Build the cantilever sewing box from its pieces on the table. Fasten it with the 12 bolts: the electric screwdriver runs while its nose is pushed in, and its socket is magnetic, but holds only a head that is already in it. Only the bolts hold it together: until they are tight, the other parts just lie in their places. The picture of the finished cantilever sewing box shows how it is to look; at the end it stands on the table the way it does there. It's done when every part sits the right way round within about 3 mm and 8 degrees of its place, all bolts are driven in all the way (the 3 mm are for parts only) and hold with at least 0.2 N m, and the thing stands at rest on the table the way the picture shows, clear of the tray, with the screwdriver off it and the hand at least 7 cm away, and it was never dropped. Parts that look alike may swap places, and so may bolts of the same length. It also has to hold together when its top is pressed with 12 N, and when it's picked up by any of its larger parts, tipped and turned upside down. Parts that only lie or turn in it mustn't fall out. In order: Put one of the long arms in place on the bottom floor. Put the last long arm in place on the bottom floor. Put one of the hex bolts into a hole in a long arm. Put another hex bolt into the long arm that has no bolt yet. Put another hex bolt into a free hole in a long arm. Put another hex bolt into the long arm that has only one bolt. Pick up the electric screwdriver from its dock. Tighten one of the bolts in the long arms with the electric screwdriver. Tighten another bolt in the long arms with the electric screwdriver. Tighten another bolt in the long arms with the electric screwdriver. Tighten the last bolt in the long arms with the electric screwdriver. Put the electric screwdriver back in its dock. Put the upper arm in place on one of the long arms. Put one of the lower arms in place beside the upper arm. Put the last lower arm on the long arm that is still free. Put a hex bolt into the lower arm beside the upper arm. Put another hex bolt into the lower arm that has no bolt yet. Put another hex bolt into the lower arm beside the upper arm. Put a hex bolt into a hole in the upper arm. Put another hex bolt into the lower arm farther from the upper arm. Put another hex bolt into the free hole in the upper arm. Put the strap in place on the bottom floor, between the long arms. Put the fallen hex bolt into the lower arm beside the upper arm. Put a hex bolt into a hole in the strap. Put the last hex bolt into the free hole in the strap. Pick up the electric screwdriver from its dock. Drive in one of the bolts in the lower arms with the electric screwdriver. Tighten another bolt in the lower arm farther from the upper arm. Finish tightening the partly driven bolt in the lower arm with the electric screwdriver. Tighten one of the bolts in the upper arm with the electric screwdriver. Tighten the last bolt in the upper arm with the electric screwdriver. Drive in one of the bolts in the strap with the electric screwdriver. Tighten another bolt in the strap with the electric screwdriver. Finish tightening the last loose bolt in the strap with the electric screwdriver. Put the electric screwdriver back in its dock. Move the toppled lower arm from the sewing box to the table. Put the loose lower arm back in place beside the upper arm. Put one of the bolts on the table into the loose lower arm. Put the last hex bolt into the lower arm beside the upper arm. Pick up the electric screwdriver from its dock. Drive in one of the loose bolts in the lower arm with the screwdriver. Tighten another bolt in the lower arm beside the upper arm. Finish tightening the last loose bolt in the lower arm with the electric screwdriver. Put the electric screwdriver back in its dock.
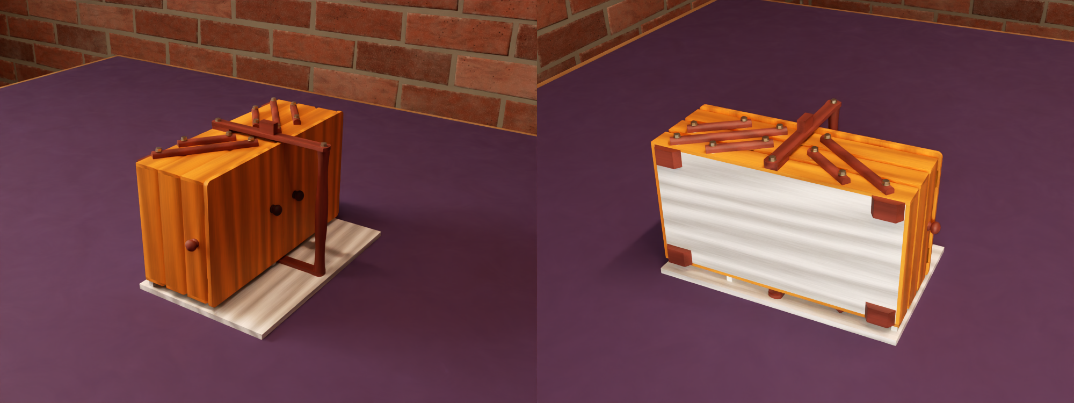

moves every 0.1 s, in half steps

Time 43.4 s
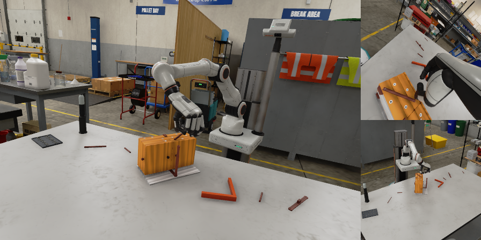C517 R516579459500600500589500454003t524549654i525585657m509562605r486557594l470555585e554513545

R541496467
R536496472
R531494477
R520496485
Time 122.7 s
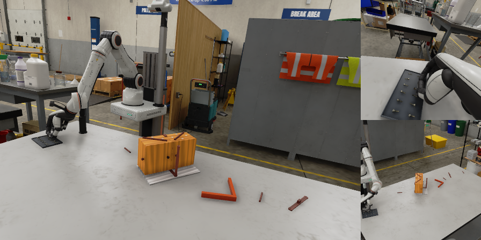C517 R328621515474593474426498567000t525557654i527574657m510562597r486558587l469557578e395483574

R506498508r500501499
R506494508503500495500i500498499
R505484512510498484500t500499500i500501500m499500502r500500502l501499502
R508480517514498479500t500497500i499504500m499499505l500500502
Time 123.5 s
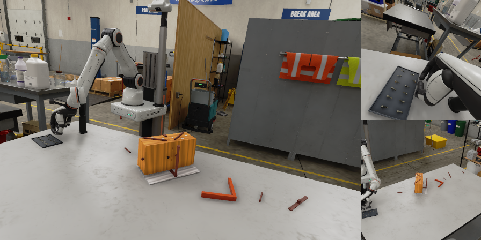C517 R333619521485597481425502566000t524553654i526580657m509561604r486558591l469557582e396480578

Rr500499502
Rr500499502l501499501
Rl501499501
Rl501500501
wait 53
R495492495499494502500
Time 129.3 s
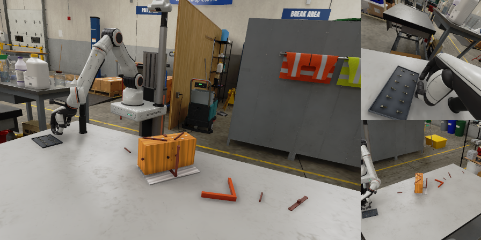C517 R333619521485597481425502566000t524553654i526581657m509561605r486557594l470556585e395480578

R490486483498488506500
R483480469497480512500
R478478459498474516500
R473476452498470516500
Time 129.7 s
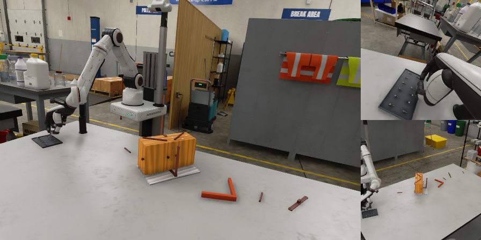C517 R329615514481596478416496555000t524553654i526581657m509561605r486557594l470556585e396479578

R474476448495468517500
R474476448494468517500
R478476449494468517500
R481474447495468517500
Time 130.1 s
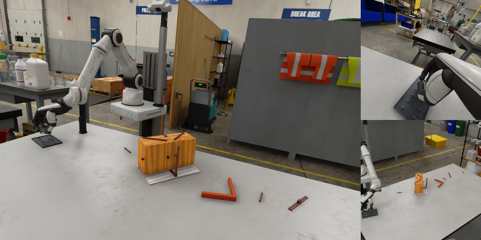C517 R323610502476593471407486533000t525553654i526581657m509561605r486557594l470556585e395480578

R483474446495468517500
R483476446495466517500
R484476448496466515500
R486478451496466515500
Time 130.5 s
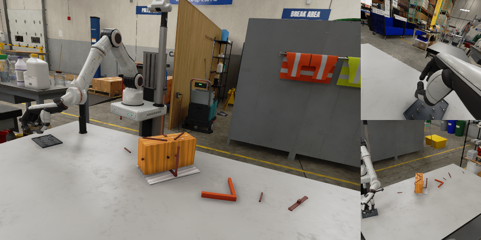C517 R319605489474589464404475509000t525553654i526581657m509561605r486557594l470556585e394481577

R486478451496466515500
R489482454496466515500
R491482456496466515500
R492484461498466514500
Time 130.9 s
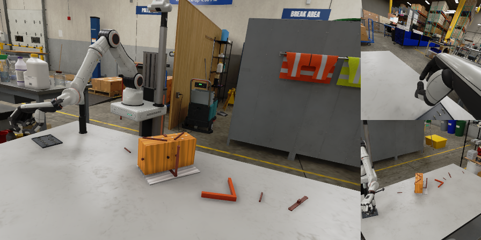C517 R317601478474586456408464485000t525553654i526581657m509561605r486557594l470556585e391482577

R489484462498466514500
R488486466498466514500
R487484470500466515500
R486484476502466515500
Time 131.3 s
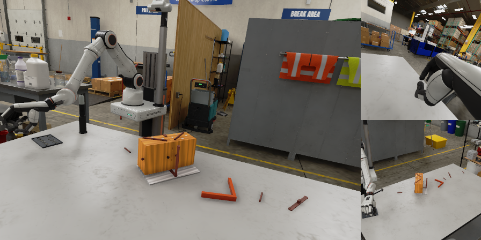C517 R314598470476584451419455462000t525553654i526581657m509561605r486557594l470556585e386483577

R483486479500468515500
R478488482500466515500
R479490486502466515500
R478492490502466517500
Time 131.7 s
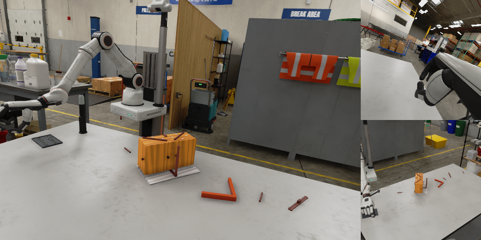C517 R310596465479583449437448442000t525553654i526581657m509561605r486557594l470556585e380486579

R477494492500466516500
R476494496500466515500
R480494499501466513500
R485496502501466513500
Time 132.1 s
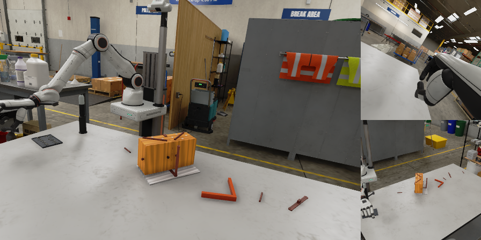C517 R306595463482582445461443428000t525553654i526581657m509561605r486557594l470556585e373489580

R486496505501466511500
R492498508503464511500
R497502510504464509500
R505506514505464505500
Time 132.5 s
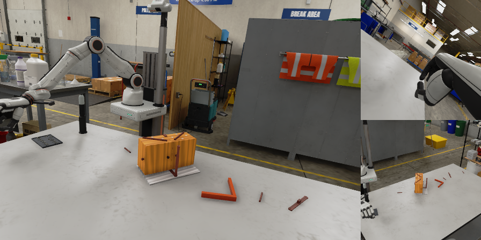C517 R305595464488582444483443420000t525553654i526581657m509561605r486557594l470556585e366493582

R510508517505464503500
R516510519507464504500
R522514520510464503500
R525516523512466501500
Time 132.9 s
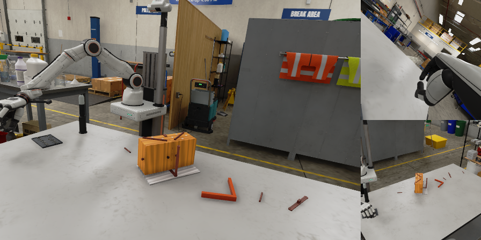C517 R308598467499585447508447415000t525553654i526581657m509561605r486557594l470556585e361498583

R526520527513466499500
R525520531515466500500
R526522536516466500500
R527522538518468501500
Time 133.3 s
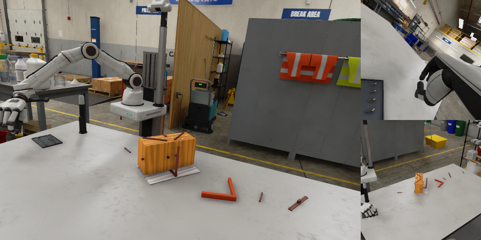C517 R315603474511590459533458416000t525553654i526581657m509561605r486557594l470556585e357502583

R529524540521468499500
R527524540521468499500
R526526542523470500500
R526526544523470500500
